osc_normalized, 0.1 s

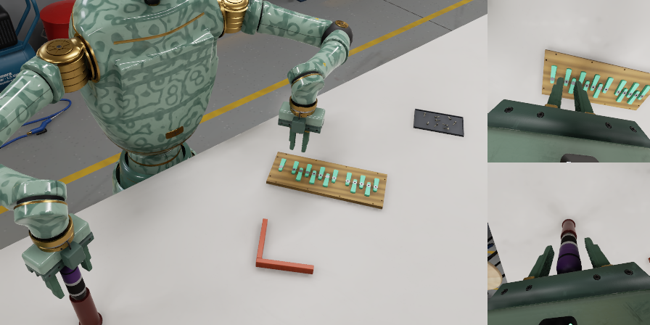R 546 -448 924, -1 0 -100, -34 94 0, 60. L 458 210 844, 0 -1 -100, 83 56 0, 21. Base. Camera 1151 -513 1704, -58 45 -68, 61 79 1

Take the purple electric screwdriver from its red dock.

[-0.001, -0.001, -0.003, 0.000, 0.000, 0.000, -0.09, 0.000, 0.000, 0.000, 0.000, 0.000, 0.000, 0.62, 0.000, 0.000, 0.000]
